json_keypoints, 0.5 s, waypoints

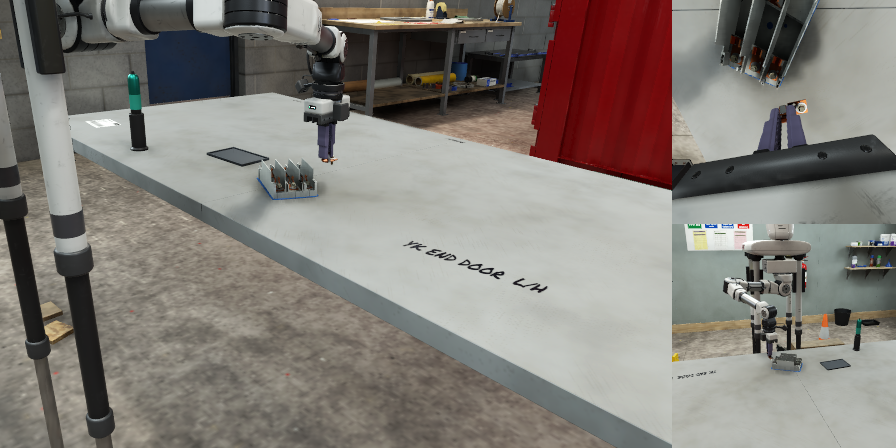R 675 -174 865, 0 -1 -100, 98 22 0, 9. Base. Camera -193 -1081 1210, 65 65 -38, 72 -69 4
{"arm": {"points": [674.9, -172.9, 984.7, 660.2, -176.8, 864.8, 688.8, -170.4, 864.6]}, "base": [0.0, 0.0, 0.000]}

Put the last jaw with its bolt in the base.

{"arm": {"points": [687.1, -96.1, 986.2, 680.6, -103.9, 866.2, 694.4, -89.4, 866.2]}, "base": [0.0, -0.1, 0.000]}
